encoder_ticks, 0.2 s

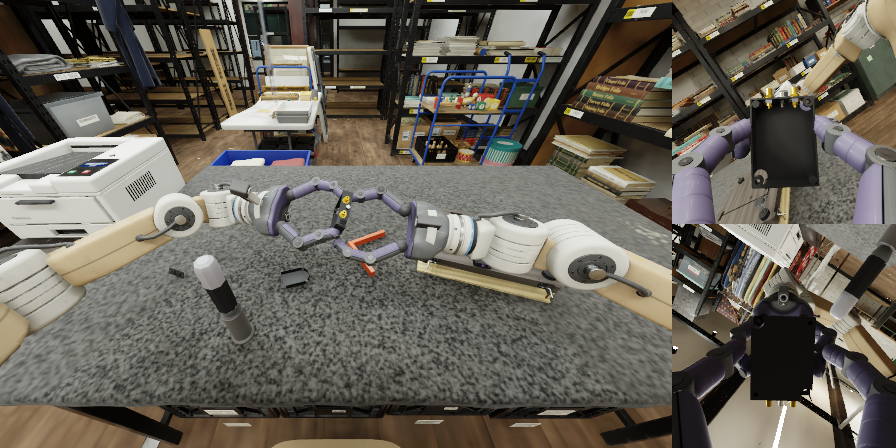R joints 64 48 -61 123 -18 5 -42, 406 -19 1033, 24 97 -2, -85 20 -49, 66, tips 0 -41 146, 0 41 146. L joints 74 31 -70 84 -18 58 131, 401 0 1050, -33 -93 18, -84 21 -50, 48, tips 0 32 146, 0 -33 146. Torso joints 376. Base. Head 0 39. Camera 122 -1 1256, 78 0 -63, 0 -100 0
2775,2598,1359,3446,1844,2099,1568,66,0,-41,146,0,41,146,2885,2399,1254,3004,1842,2713,3539,48,0,32,146,0,-33,146,376,0,0,2048,2046,2490

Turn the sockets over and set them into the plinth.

2777,2591,1358,3445,1843,2092,1567,67,0,-42,146,0,41,146,2885,2399,1254,3004,1842,2713,3539,33,0,10,139,0,1,135,376,0,0,2048,2046,2490
